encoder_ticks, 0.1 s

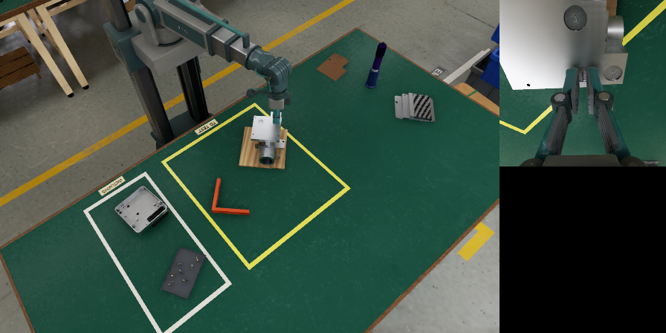R joints -10 90 56 55 0 -89 -34, 612 103 133, 0 0 -100, -70 71 0, 8. Torso joints 635. Base. Camera 1283 -489 1185, -45 31 -84, 62 78 -5
1931,3067,56,55,2047,1030,1656,8,635,0,0,2048

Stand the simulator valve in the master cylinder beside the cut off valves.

1940,3079,52,50,2048,1018,1648,9,635,0,0,2048
